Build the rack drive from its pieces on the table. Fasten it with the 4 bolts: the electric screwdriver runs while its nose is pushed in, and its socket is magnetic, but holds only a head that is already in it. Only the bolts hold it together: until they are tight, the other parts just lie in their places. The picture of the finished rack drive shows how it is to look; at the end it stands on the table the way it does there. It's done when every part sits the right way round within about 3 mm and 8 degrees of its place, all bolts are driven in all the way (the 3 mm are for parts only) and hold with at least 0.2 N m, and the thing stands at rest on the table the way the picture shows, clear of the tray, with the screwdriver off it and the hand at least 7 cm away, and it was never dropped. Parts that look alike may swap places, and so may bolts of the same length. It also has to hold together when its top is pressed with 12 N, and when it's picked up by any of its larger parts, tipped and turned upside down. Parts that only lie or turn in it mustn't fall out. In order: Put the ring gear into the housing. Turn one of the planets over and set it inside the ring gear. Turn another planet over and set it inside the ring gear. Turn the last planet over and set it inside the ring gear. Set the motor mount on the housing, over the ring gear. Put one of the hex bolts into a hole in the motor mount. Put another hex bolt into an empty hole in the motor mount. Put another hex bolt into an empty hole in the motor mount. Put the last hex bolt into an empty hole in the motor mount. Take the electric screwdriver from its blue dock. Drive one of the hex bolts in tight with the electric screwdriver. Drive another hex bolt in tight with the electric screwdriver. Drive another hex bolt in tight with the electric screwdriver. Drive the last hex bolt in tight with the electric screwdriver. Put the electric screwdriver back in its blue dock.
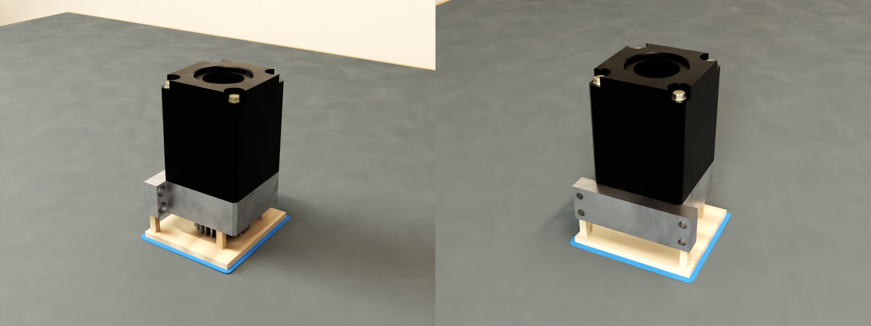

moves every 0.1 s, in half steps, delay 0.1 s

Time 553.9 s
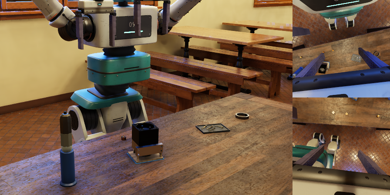C517 R454563615501600500421501439128e378491619 L507551626500600500578500563128e563504672

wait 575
B500500499
R497500500 L498500499 B500500493
R492500501500504500500 L494500495500504500500 B500500485
R484500501500506500500 L486500492500506500500 B500500475
R480500503500506500500 L483500490500508500500 B500500466
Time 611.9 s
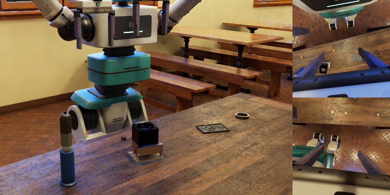C517 R450563615501600500418501443128e374492624 L504551624500600500581500559128e561504666

R479500504500508500500 L481500488500508500500 B500500458
R481500506500508500500 L482500491500506500500 B500500451
R481500506500506500500 L480500493500506500500 B500500444
R482500507500506500500 L482500494500508500500 B500500437
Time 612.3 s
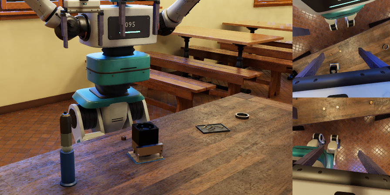C517 R436563619501600500409501459128e361496639 L491551618500600500590500543128e552504650

R484500508500506500500 L484500495 B500500432
R487500508502506501500 L485500496500506500500 B500500427
R490500507500506503500 L488500499 B500500424
R491500506499504502500 L491500498499504502500 B500500421
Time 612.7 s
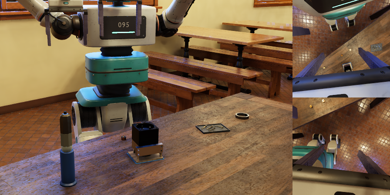C517 R419563629501600500401501484128e350498665 L471551613500600500598500518128e538504631

R494500505500502500500 L493500500 B500500419
R496500505500502500500 L493500500500502500500 B500500419
R498500503 B500500420
B500500421
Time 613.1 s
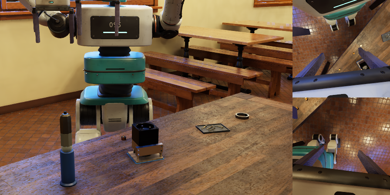C517 R404563643501600499401501510128e346500695 L451551614500600500600500491128e520504615

R501500498 L504500501 B500500423
R504500495500498500500 L506500499 B500500427
R503500492e510490497 L507500498499498502500 B500500432
R504500491500496500500 L510500497500496500500 B500500438
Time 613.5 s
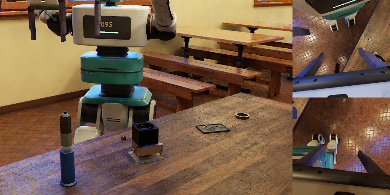C517 R395563657501600499405501532128e351499721 L434551619500600500595500469128e503504604

R506500489500496500500 L511500496500494500500 B500500444
R505500486500494500500 L512500494500494500500 B500500451
R505500486500494500500 L513500492500494500500 B500500458
R506498485500494500500 L516500492500494500500 B500500467
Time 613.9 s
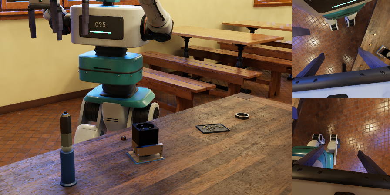C517 R392563667501600499410501544128e357496735 L425551623500600500591500458128e492504598

R506500482500494500500 L517500490500494500500 B500500475
R507500480500492500500 L518500489500492500500 B500500484
R507500480500492500500 L518500489500492500500
R507500480500492500500 L518500489500492500500 B507500499
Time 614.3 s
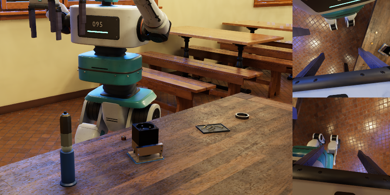C517 R391563668501600499411501545128e361493736 L424551624500600500590500456128e491504595

R506500482500494500500 L514500491500494500500 B519500501
R501500486500496500500 L507500490 B534500500
L500502493501498498500 B546500500
L500502497 B555500500
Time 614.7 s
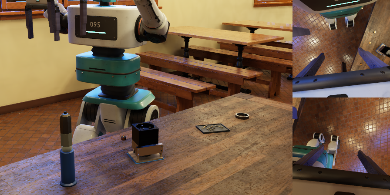C517 R388562655500600499409501541128e356491721 L423551613499600500592501460128e488504582

B559500500
R501500498 B559500500
B554500500
B547500500
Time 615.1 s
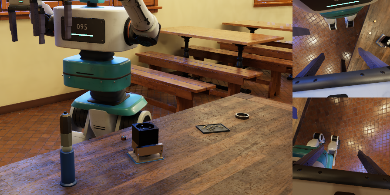C517 R378563632501600499409501541128e346491698 L413552589500600500592500460128e477504559

B536500500
B522500500
R500500503
R503500502 L504498505 B500500505
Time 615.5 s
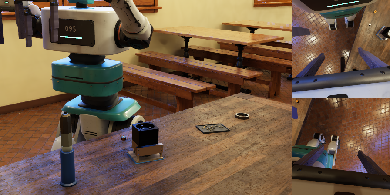C517 R372563619501600500409501541128e341491688 L407552577500600501592500460128e473504549

R505500496500496500500 L507498500499498502500 B499500514
R505500486500494500500 L513500490499494502500e518494499 B500500525
R507500478500492500500 L518500486500492500500 B500500534
R510500480500492500500 L522498491500492500500 B500500543
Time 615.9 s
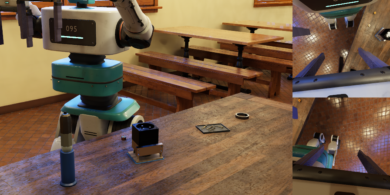C517 R375563614501600499406501534128e339489678 L413551574499600499595500468128e483504551

R510500483500492500500 L522500494500492500500 B501500551
R509500482500492500500 L519502494500492500500 B501500558
R510500483500494500500 L516502495501492498500 B500500564
R510500487500494500500 L517500498500494500500 B500500570
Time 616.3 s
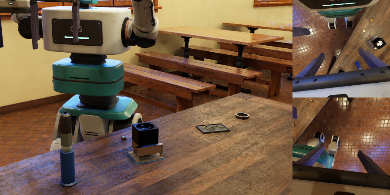C517 R383563599501600500401501512128e337486655 L429552569500600499599500490128e503504559

R510498490498494499500 L516498499500496500500 B500500574
R510500490498496499500 L512500497500496500500 B500500577
R508500493500496500500 L510500500500496500500 B500500580
R505500496 L509500502500496500500 B500500581
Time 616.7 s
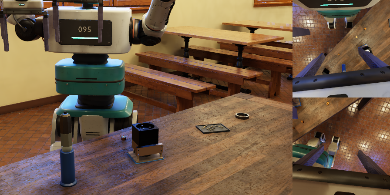C517 R398563585501600500401501485128e340485628 L450551568500600500599500516128e524504576

R504500498 B500500580
B500500578
R499500502 L497500500 B500500576
R496500502 L496500499500502500500 B500500572
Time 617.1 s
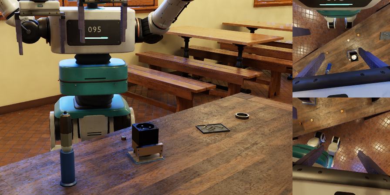C517 R415563575501600500408501461128e348485603 L469551572500600499591501541128e539504597

R493500502500502500500 L494500498 B500500567
R490500503500504500500 L491500496500504500500 B500500561
R488500503498506499500 L488500493500506500500 B500500555
R485500504498506499500 L486500492500506500500 B500500547
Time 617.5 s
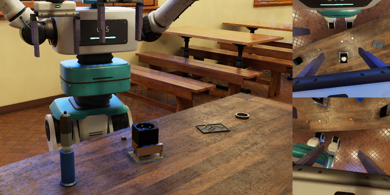C517 R428563571501600500416501445128e355486586 L482551578499600499583501556128e545504614

R482500504500506500500e485506514 L483500492500506500500 B500500538
R480500503500508500500 L483500490500508500500 B500500529
R479500504500508500500 L483500490500508500500 B500500519
R478500503500508500500 L481500488500508500500 B500500510
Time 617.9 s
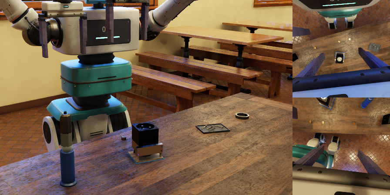C517 R432563570501600500419501441128e357488581 L486551580499600500580501560128e545504621

R478500503500508500500 L478500489500508500500
R480500503500508500500 L483500490500506500500
R486500502 L489500494500504500500
R493500502 L495498496500504500500
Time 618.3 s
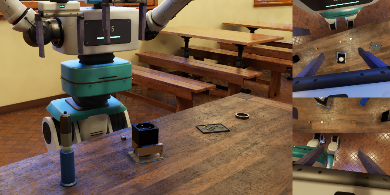C517 R428563571501600500417501445128e353491582 L482551578500600500582500557128e541504619

hold
L500500500
hold
hold
hold
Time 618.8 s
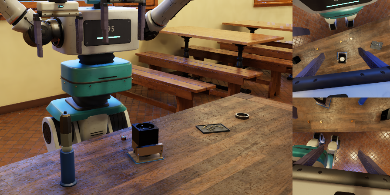C517 R428563571501600500417501445128e353491582 L482551578500600500583500556128e541504618

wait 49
R500498497500502500500
R498496493500508497500
R496492489500512493500
R493488482500518490500
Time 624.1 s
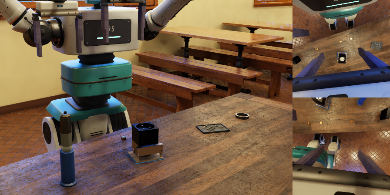C517 R427562570504600500414503449128e351493582 L482551578499600500583501556128e541504619

R491486478500524490500
R488484476501526488500
R486482472502530484500
R484484468503534482500
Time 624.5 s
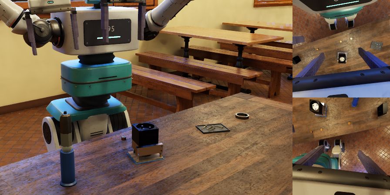C517 R425558564514599499406513467128e343500582 L482551578499600500583501556128e541504619

R482486467506536482500
R480486467509538482500
R478490466513540482500
R481494466515540484500e471564486
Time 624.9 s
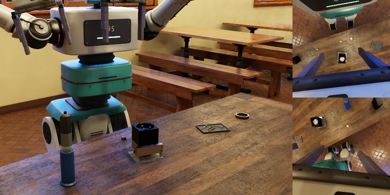C517 R420555557528596500404528497128e335513582 L482551578499600500583501556128e541504619

R484500465518538483500e475572476
R487504468519536484500e482574471
R491510468522534487500e490572463
R497514470523530490500e499568454
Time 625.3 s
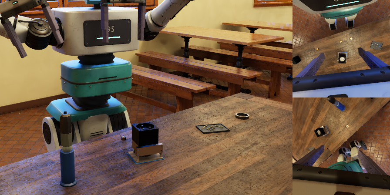C517 R417556550541591505412538528128e330530575 L482551578499600500583501556128e541505619

R504516471524528495500e509562449
R510518473523526500500e519556442
R516522475523524502500e528552436
R522520477521520506500
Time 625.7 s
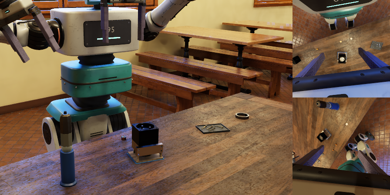C517 R419560544545588513421533551128e334542564 L482551578499600500583501556128e541505619

R526518479519518512500e541526436
R530516480515518516500e547514435
R530514480511518518500e548500443 Le501500498
R527512480507518520500
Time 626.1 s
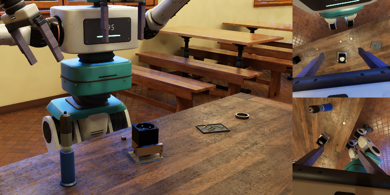C517 R425564540538590519425519564128e342546551 L482551578500600500583500556128e542504618

R527500478502522527500e557476445
R528498476500522530500e557460451 Le499498502
R522502481495520526500e547464468
R513498480493518522500e541468476
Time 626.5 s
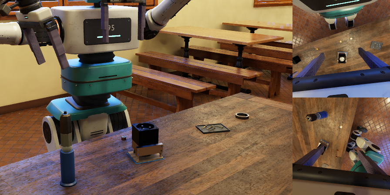C517 R430565535522596514434504575128e354540541 L482552578499600500583500556128e541505619

R510494480492518521500e537462480
R509494482490518520500
R505492484490516517500e528466489
R504492485489514514500
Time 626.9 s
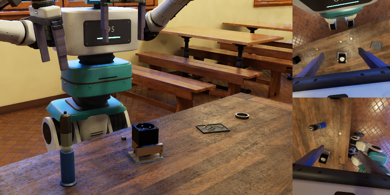C517 R432563531509599506444500583128e361533537 L482551578500600500583500556128e541504619

R501492488490514513500e518470499
R500494490492512511500
R499494492494508508500
R499496494
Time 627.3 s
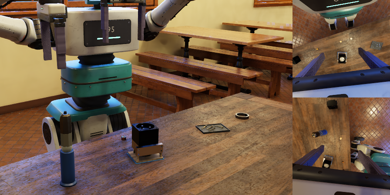C517 R432561529500600500452500588128e365528536 L482551578500600500583501556128e541505619

hold
hold
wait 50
L503502502500498500460
L516510509500494500460e516488519
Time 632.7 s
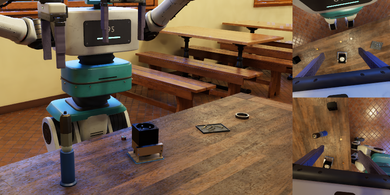C517 R431561528500600500452500588128e365528536 L482551578500600500583500556128e541505619

L532520517500486500460e528486536
L552532527500478500500
L568542533500470500467
L577548538500466500500e565522559
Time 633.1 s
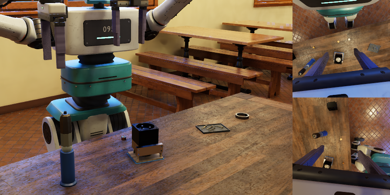C517 R431561528500600500452500588128e365528536 L491557583500600499575500566078e551505628

L582550541502466501500
L582552541502464501500
L582552541501464498500
L580550540501464498500e546532575
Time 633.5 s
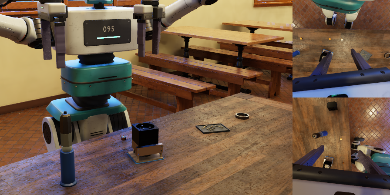C517 R432561528500600500452500588128e365528536 L509568591499600499554501584072e565513643

L580550540501464498500
L582550541501464498500
L582552541501464498500
L580552543501464498500e523542582
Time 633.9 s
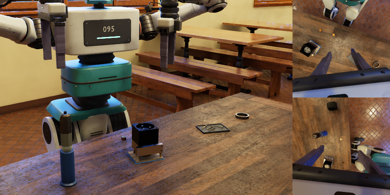C517 R431561528500600500452500588128e365528536 L526579600499600499530501596072e574522660

L580550543501464498500
L582550541500464500500
L582552541500466500500
L583552543501466498500
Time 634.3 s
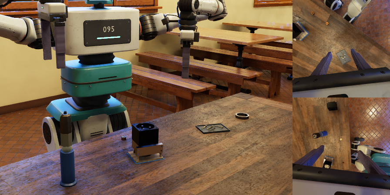C517 R431561528500600500452500588128e365528536 L544591610499600499503501600072e577533679

L583552543501464498500
L582552541501464498500
L582552541501464498500
L583550540500464497500
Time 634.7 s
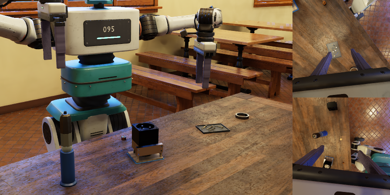C517 R431561528500600500452500588128e365528536 L562602619499600500476500597072e575542693

L583552540500464497500
L583552543501464498500
L583552543501464498500
L582550541501464498500
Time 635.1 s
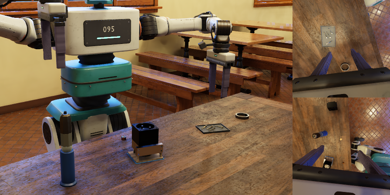C517 R431561528500600500452500588128e365528536 L580614628499600500450500587072e571547702

L582550541500464497500
L583552540500466497500
L578552539500468500500
L568550533500470500500
